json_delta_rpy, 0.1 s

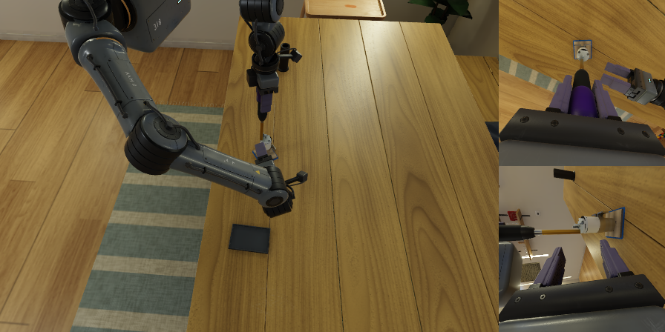R 437 -171 110, -46 83 -31, 38 -13 -92, 60. L 405 -93 249, 0 0 -100, 57 -82 0, 35. Base. Camera 617 -759 918, -21 54 -81, 93 36 0

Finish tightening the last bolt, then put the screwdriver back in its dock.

{"left": {"grip": 0.27}}
